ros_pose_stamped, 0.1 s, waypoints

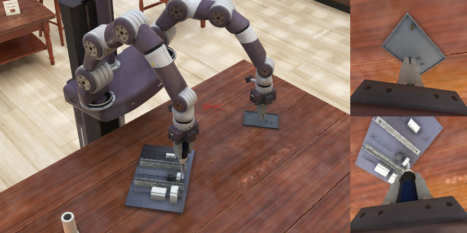R 440 -169 156, 1 0 -100, 26 97 0, 33. L 503 298 46, 9 -5 -100, 49 87 0, 2. Base. Camera 1071 -1062 1218, -46 62 -64, 80 60 1
right_pose: {position: {x: 0.4400, y: -0.1685, z: 0.1562}, orientation: {x: 0.130, y: 0.992, z: 0.001, w: 0.004}}
right_gripper: {position: 0.0326}
left_pose: {position: {x: 0.5031, y: 0.2978, z: 0.0463}, orientation: {x: 0.254, y: 0.966, z: -0.011, w: 0.047}}
left_gripper: {position: 0.0018}
base: {forward: 0.0000, left: 0.0000, turn_left: 0.000}

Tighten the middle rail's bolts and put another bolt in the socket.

right_pose: {position: {x: 0.4340, y: -0.1707, z: 0.1735}, orientation: {x: 0.130, y: 0.992, z: 0.005, w: 0.000}}
right_gripper: {position: 0.0004}
left_pose: {position: {x: 0.5018, y: 0.2982, z: 0.0469}, orientation: {x: 0.254, y: 0.966, z: -0.011, w: 0.047}}
left_gripper: {position: 0.0000}
